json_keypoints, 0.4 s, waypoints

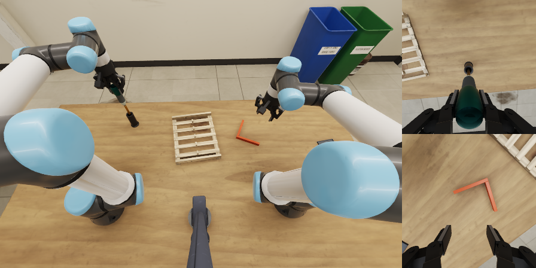R 437 -340 180, 0 0 -100, 71 70 0, 63. L 533 378 278, 0 0 -100, 9 100 0, 37. Camera -91 -2 850, 53 -2 -85, -3 -100 0
{"right": {"points": [437.7, -340.3, 300.0, 407.9, -369.4, 180.1, 466.7, -311.2, 179.9]}, "left": {"points": [533.7, 377.5, 398.3, 535.9, 406.2, 278.4, 530.6, 349.9, 278.2]}}

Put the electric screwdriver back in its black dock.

{"right": {"points": [437.7, -340.2, 300.0, 407.9, -369.2, 180.1, 466.7, -311.1, 179.9]}, "left": {"points": [532.6, 377.1, 365.7, 534.3, 401.2, 245.8, 529.9, 354.1, 245.6]}}
